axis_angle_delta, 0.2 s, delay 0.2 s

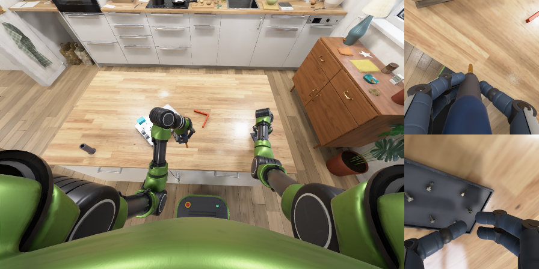R 616 -392 28, 29 -5 -96, 72 67 18, 11, tips 0 -15 130, 12 13 131, -12 14 131. L 441 105 240, 0 0 -100, 50 -86 -1, 19, tips 0 17 145, 12 -18 146, -12 -20 147. Base. Camera 101 2 876, 50 2 -87, 4 -100 0

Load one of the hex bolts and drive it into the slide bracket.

right position: -0.1 0.0 -1.4; rotation: 0.99 0.14 -0.02 0.5; gripper: 0.8; thumb: 0.0 0.2 0.0; index: 0.0 -0.1 0.0; middle: 0.0 -0.2 0.0
left position: 0.0 0.0 0.1; gripper: 0.4; thumb: 0.0 -2.6 -1.3; index: 0.0 2.3 -1.1; middle: 0.0 2.6 -1.1
base: 0.0 0.0 0.0
